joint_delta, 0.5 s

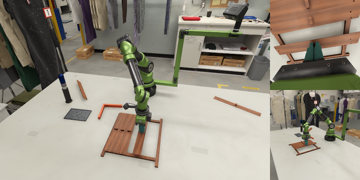R joints 26 41 45 102 -52 62 -73, 426 63 51, 0 1 -100, -100 -2 0, 7. Camera 987 174 691, -80 -21 -56, -24 97 -2

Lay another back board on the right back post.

R493513491506493480513493
